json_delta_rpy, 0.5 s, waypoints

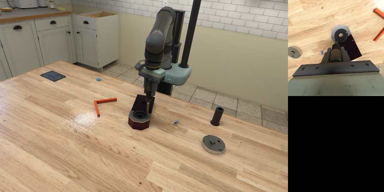R 668 186 190, 1 1 -100, -18 -98 -1, 30. Base. Camera 1334 464 617, -77 -35 -53, -46 88 8

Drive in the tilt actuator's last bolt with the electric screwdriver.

{"arm": {"position": {"x": 3.5, "y": -1.9, "z": -0.4}, "rotation": {"roll": 0.0, "pitch": 0.1, "yaw": 0.0}, "grip": 0.00}}
